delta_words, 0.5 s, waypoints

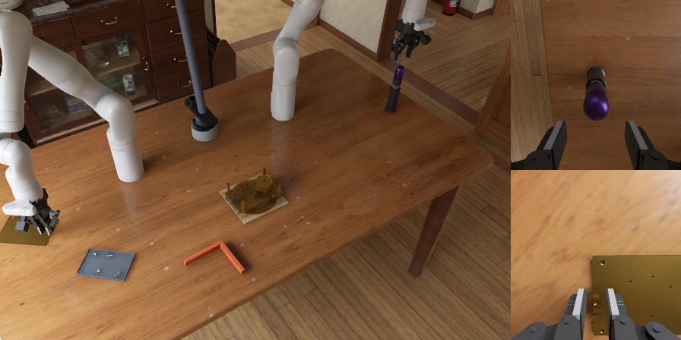R -649 1144 946, -1 100 0, -100 -1 9, 19. L 564 937 1623, 0 100 0, -85 0 -53, 55. Camera 1194, 0 69 72, 100 0 0

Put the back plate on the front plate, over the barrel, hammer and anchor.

R down 21 away 3 tipaway 0 close 5 L right 0
